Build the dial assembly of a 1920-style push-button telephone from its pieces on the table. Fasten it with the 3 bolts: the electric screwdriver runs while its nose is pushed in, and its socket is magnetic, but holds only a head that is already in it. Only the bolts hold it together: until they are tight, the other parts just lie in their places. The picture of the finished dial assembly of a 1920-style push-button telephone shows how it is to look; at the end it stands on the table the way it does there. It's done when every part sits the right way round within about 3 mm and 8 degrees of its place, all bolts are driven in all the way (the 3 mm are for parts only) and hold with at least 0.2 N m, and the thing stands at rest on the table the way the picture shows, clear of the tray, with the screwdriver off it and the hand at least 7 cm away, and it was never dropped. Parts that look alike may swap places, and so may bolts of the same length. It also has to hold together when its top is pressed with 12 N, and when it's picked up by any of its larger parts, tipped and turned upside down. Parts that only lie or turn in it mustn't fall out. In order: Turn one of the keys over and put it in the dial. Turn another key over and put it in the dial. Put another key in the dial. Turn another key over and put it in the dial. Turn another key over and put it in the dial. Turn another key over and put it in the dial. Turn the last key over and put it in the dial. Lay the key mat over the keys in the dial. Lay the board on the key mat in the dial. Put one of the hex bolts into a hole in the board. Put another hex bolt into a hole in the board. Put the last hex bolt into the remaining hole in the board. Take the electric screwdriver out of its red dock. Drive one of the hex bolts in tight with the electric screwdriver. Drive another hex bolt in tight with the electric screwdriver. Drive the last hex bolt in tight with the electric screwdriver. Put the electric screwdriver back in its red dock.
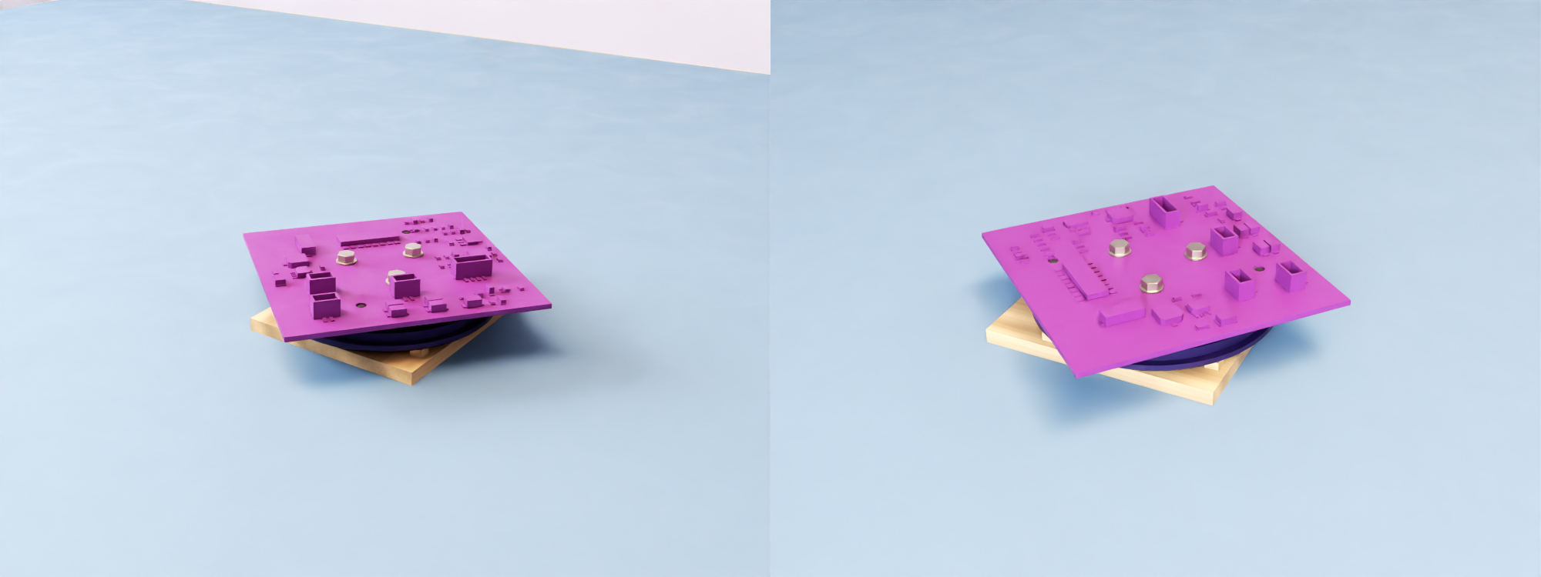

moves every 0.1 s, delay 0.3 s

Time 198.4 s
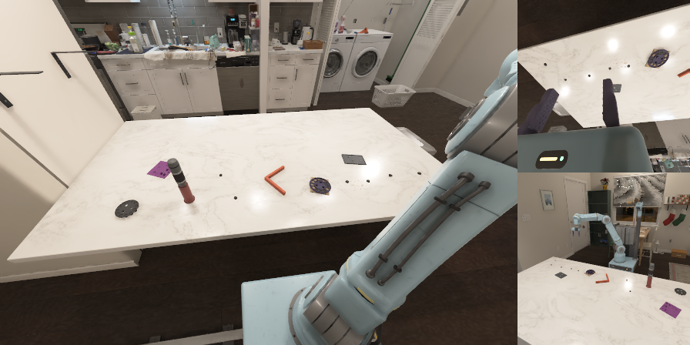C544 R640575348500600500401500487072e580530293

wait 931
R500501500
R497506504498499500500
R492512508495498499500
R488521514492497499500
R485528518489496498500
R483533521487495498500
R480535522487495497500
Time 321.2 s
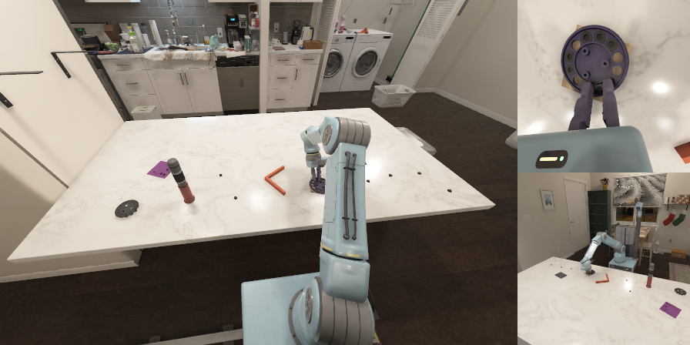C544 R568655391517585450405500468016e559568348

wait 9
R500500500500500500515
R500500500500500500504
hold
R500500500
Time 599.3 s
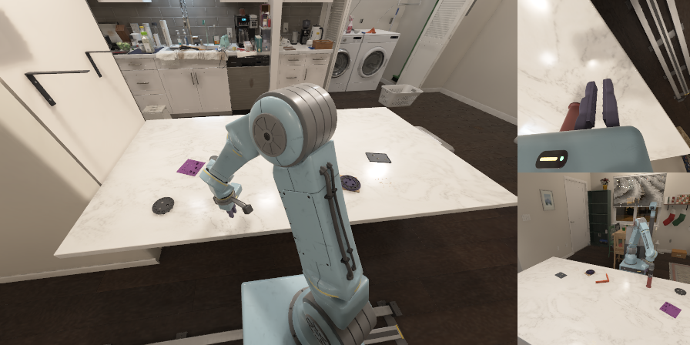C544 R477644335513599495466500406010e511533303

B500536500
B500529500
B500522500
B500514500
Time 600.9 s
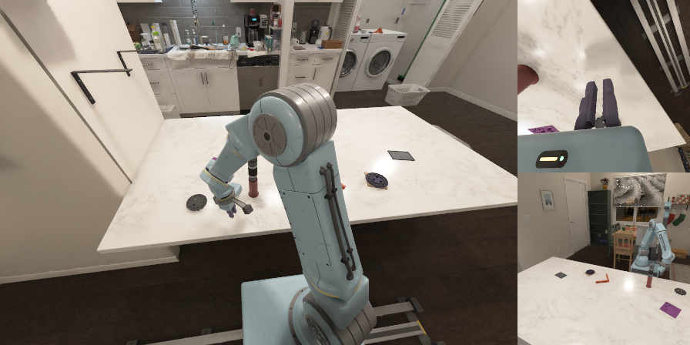C544 R477644335513599495466500406010e514533304

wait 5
R498500501
R490500505
R481500509500501500500
R470500515
R462500519500502500500
R457501522500502500500
R456501523500502500500
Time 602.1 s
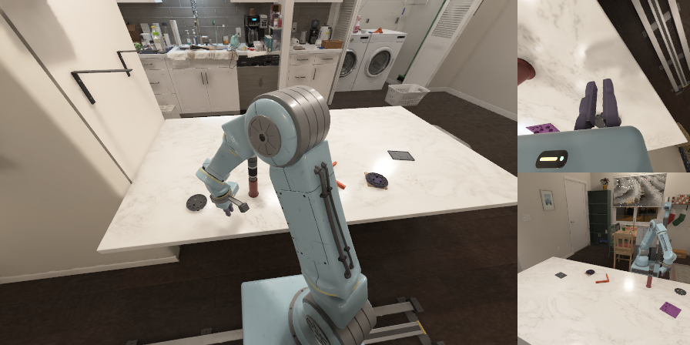C544 R471644338513599495465500406010e509536307

R455501523500502500500
R456500523500502500500
R454501524500502500500
R454502524500502500500
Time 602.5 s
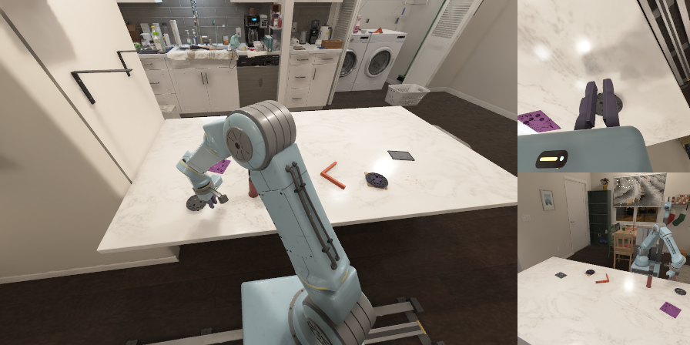C544 R452644347513599495462500407010e498546314

R456502522501502500500
R460502520501502500500
R471506514
R483509508
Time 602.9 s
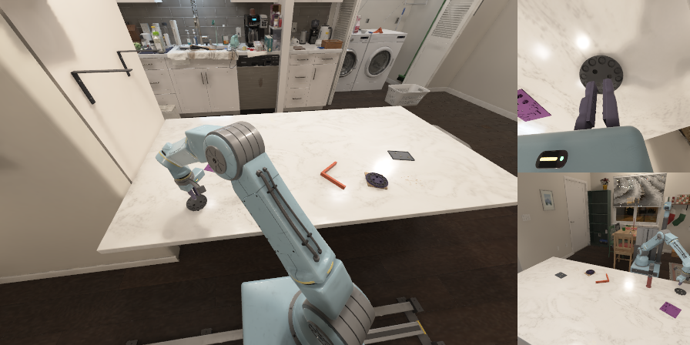C544 R432645357513599494460500409010e485562319

R493506503
hold
R500500501
hold
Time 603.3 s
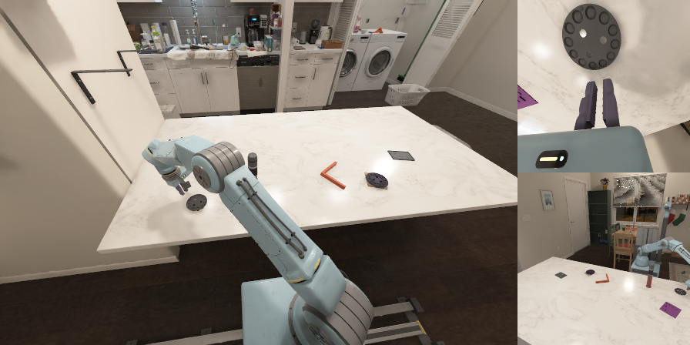C544 R421647362513599494458501409010e478572321

R500500500
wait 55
R503506501501500503500
R506514502503500507500
R508518502504500509500
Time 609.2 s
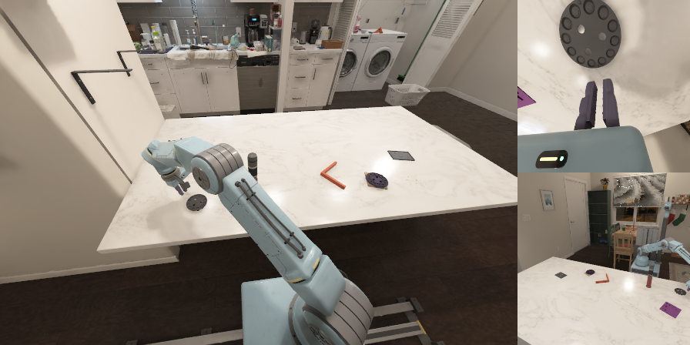C544 R420647363513599495458501409010e478572321

R507518500504500508500
R504514499502499505500
R502511500
R501508501
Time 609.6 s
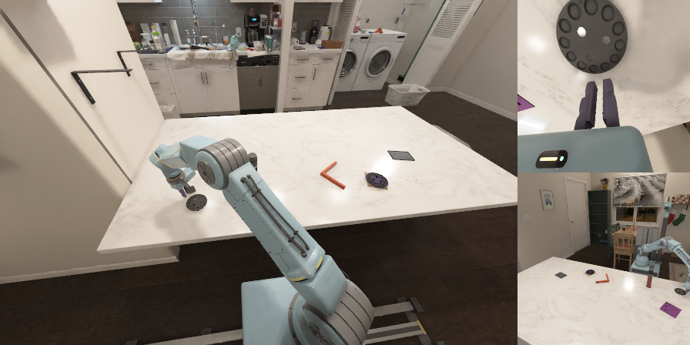C544 R423654363503600499458500409010e483567323

R500505500
R500503500
hold
R500501500500500500495
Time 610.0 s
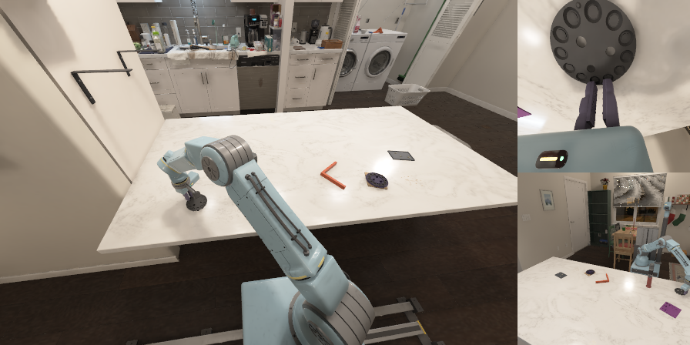C544 R424658363500600500459500409010e483568324

R500501500500500500495
R500501500500500500491
hold
hold
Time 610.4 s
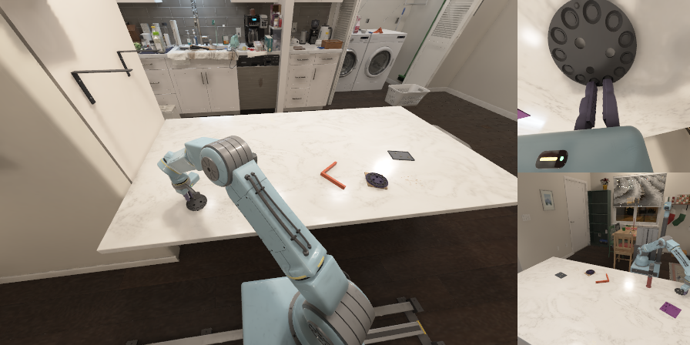C544 R424658363500600500459500409004e483568324

hold
hold
hold
hold
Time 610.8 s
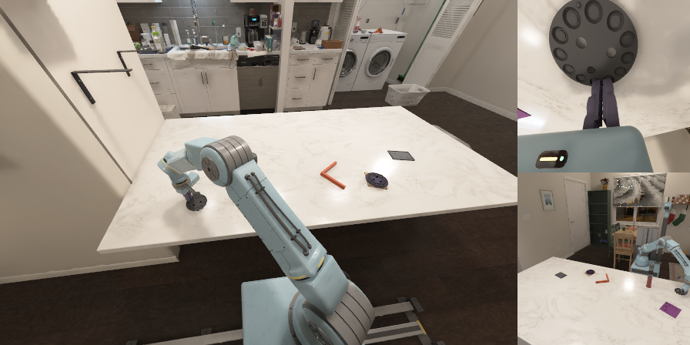C544 R424658363500600500459500409002e483568324

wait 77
R500499499
R502490498500501500500
R507480497500502500500
R521481491500506500500
R535489485500510500500
R543495481500512500500
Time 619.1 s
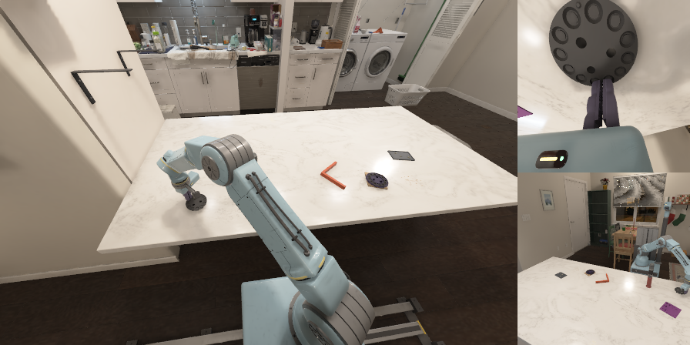C544 R425654363500600500458500409002e485564322

R545498480500513500500
R545500479500513500500
R545500481500512499500
R546499482499512499500
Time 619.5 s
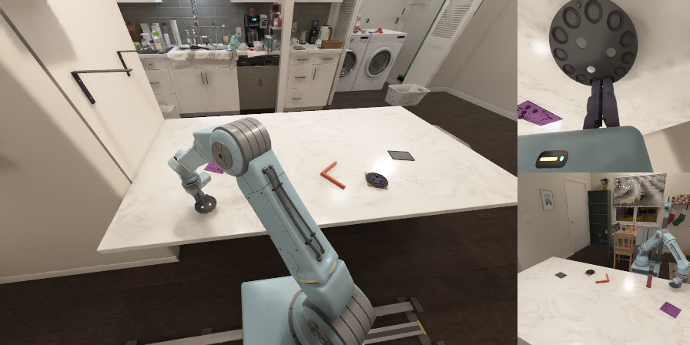C544 R443651355499600500443500418002e496550317

R547499482499513500500
R547499486500513500500
R548499489500512499500
R548499494500511499500
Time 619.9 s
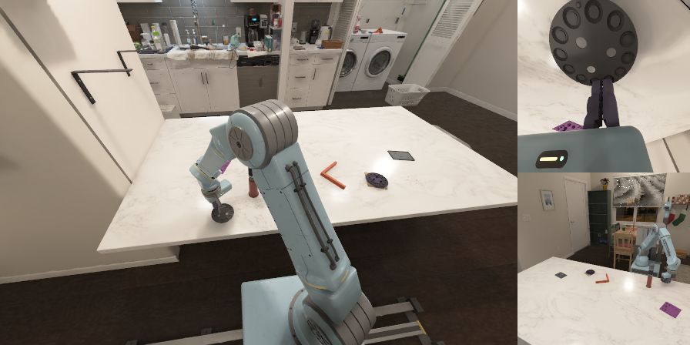C544 R463651347499600500428500431002e506540311

R549498499500511500500
R548497504499510500500
R547497508499509500500
R549497512500509499500
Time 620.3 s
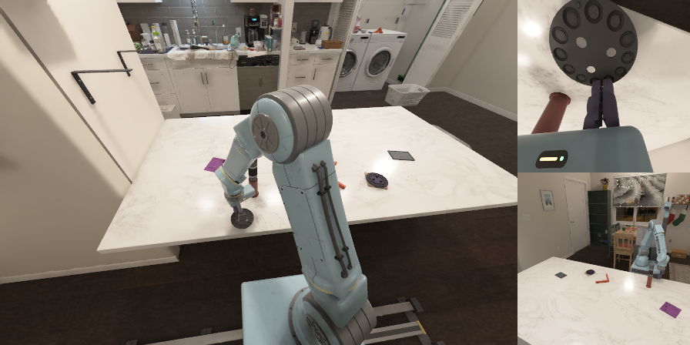C544 R485650344500600501416500445002e517534307

R550496514500509499500
R548495514500508500500
R548494515500508500500
R547495515500508500500
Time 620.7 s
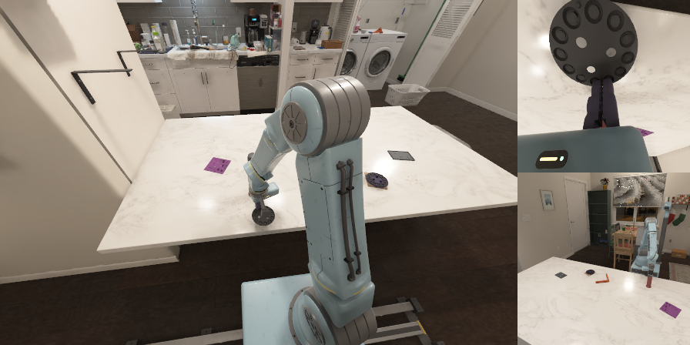C544 R506649349500600500410500457002e527531307

R547496516500507500500
R548496518500506499500
R547497519500506499500
R546498520500506500500
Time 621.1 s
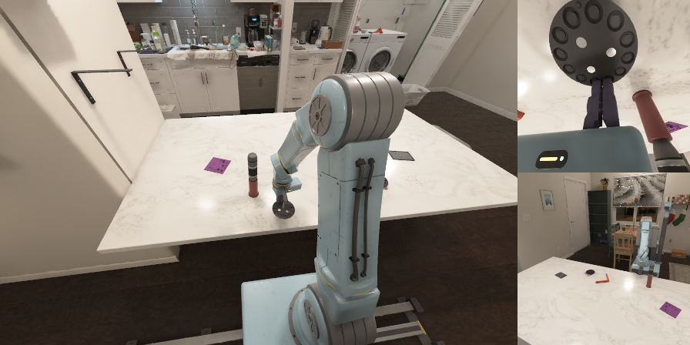C544 R527647356500600500405500468002e537530308

R546499520500505500500
R546500521500503500500
R545501522500503500500
R544501523
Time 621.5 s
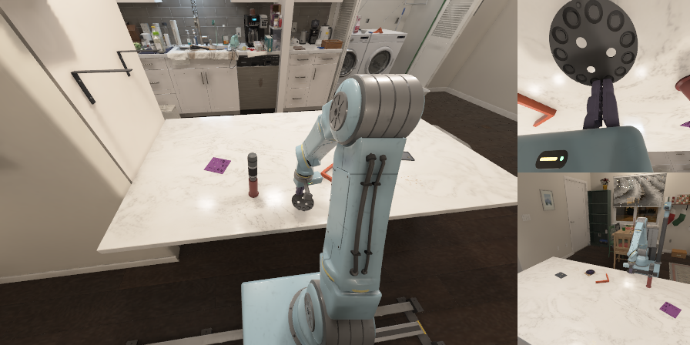C544 R548646365500600500403500476002e546532313

R544500523500502499500
R543501523500502499500
R543501524501502500500
R545501524501502500500
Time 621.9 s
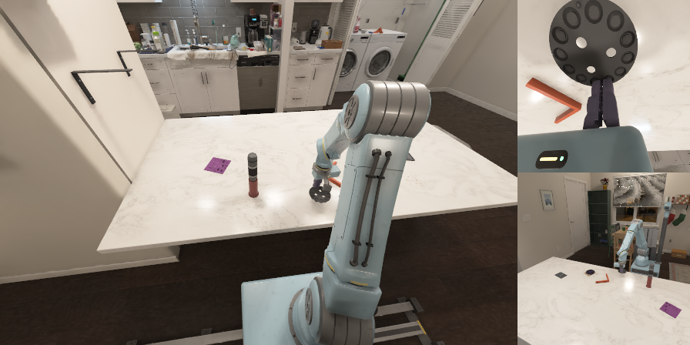C544 R567646376500600499402500480002e556537319

R546500523500502500500
R546501523500502500500
R547502524500502500500
R545501524500502500500
